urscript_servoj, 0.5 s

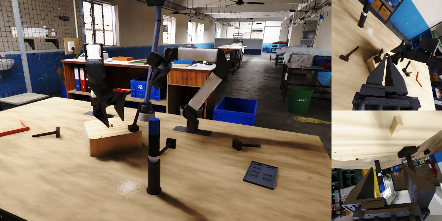R joints 40 23 85 33 63 -22, 398 64 886, 14 72 -68, -96 28 9, 74. L joints 80 -34 123 66 152 -88, 257 167 1043, 90 -4 -43, 17 -88 44, 6. Camera 1135 604 1220, -88 -37 -30, -39 92 2
servoj([0.6938, 0.4028, 1.4751, 0.5684, 1.0923, -0.3799]) # right
rq_move(2) # right
servoj([1.3978, -0.5875, 2.1408, 1.1605, 2.6469, -1.5367]) # left
rq_move(236) # left

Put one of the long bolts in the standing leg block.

servoj([1.2234, -0.2956, 2.1637, 0.9670, 2.3873, -1.6970]) # left
rq_move(255) # left
